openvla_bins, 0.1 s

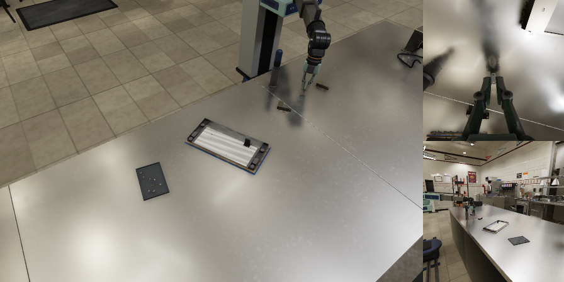R 462 -266 1377, -8 78 62, 90 32 -28, 10. Base. Camera 1647, -1 -67 -74

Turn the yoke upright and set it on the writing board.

128 124 123 128 128 128 22 128 128 128
